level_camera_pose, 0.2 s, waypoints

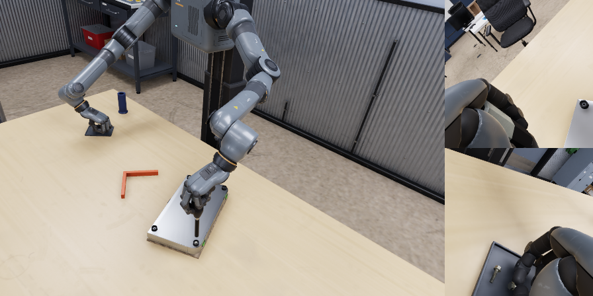R -476 845 1257, 3 100 1, 99 -2 -11, 0, tips 17 39 107, 24 52 109, 6 44 75, -13 40 67. L -10 640 640, -1 100 1, 83 0 55, 23, tips 17 -29 123, 25 -67 124, 6 -70 124, -14 -43 57. Base. Camera 848, 5 57 82, 100 -9 0
R381711564503600501599498489000t500500500i500500500m500500500r500500500 L498660410499600501583500555023t500500500i500500500m500500500r500500500 B500500500

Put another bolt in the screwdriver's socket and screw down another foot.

R381712564503600501599497488000t501502499i500497498m500500497r500500497 L497660410499600501583500555008t504467486i500514496m499521491r500501501 B500500501
